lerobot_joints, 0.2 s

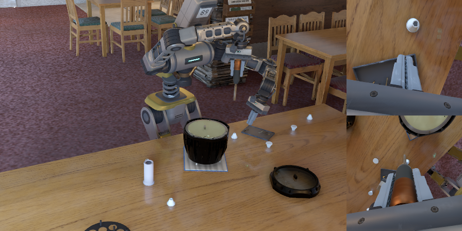R joints 129 12 -102 72 127 -99 109, 443 -32 385, 1 0 -100, -77 -64 -1, 31. L joints 65 46 -72 103 91 -83 -42, 409 139 76, -14 -32 -94, -99 10 12, 2. Torso joints 359. Base. Camera 1605 -1303 991, -71 56 -44, 61 79 2
{"right_j1.pos": 129.1, "right_j2.pos": 11.9, "right_j3.pos": -102.1, "right_j4.pos": 71.6, "right_j5.pos": 127.1, "right_j6.pos": -99.1, "right_j7.pos": 109.2, "right_grip.pos": 28, "left_j1.pos": 64.7, "left_j2.pos": 46.3, "left_j3.pos": -72.3, "left_j4.pos": 102.9, "left_j5.pos": 90.6, "left_j6.pos": -82.8, "left_j7.pos": -41.5, "left_grip.pos": 2, "t1.pos": 358.7, "forward.pos": 0.0, "left.pos": 0.0, "turn_left.pos": 0.0}

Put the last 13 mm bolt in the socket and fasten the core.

{"right_j1.pos": 129.1, "right_j2.pos": 12.0, "right_j3.pos": -102.1, "right_j4.pos": 71.6, "right_j5.pos": 127.0, "right_j6.pos": -99.1, "right_j7.pos": 109.2, "right_grip.pos": 0, "left_j1.pos": 63.5, "left_j2.pos": 45.5, "left_j3.pos": -69.8, "left_j4.pos": 100.5, "left_j5.pos": 95.4, "left_j6.pos": -81.3, "left_j7.pos": -29.6, "left_grip.pos": 0, "t1.pos": 358.8, "forward.pos": 0.0, "left.pos": 0.0, "turn_left.pos": 0.0}
